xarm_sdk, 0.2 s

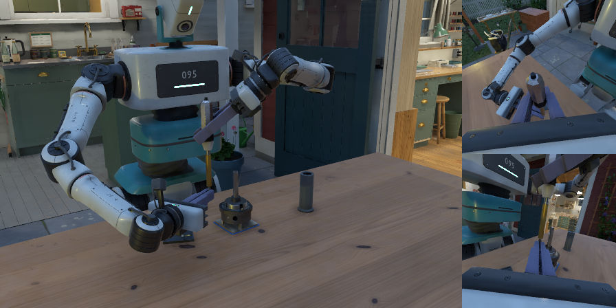R 410 -96 111, -53 85 -6, 85 53 0, 3. L 397 -104 264, -39 -66 -65, -86 51 0, 30. Base. Camera 1305 -593 540, -81 51 -30, 54 84 -1
right.set_servo_cartesian([410.3, -96.3, 110.8, 179.9, -86.5, 122.2])
right.set_gripper_position(19)
left.set_servo_cartesian([396.9, -104.3, 263.7, 179.8, -49.8, -120.2])
left.set_gripper_position(199)
base.move(0.0, 0.0, 0.0)

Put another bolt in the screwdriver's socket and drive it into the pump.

right.set_servo_cartesian([410.2, -96.3, 110.9, 179.7, -86.5, 122.4])
right.set_gripper_position(18)
left.set_servo_cartesian([395.9, -104.1, 259.7, 179.9, -49.8, -120.4])
left.set_gripper_position(3)
base.move(-0.1, 0.0, 0.0)
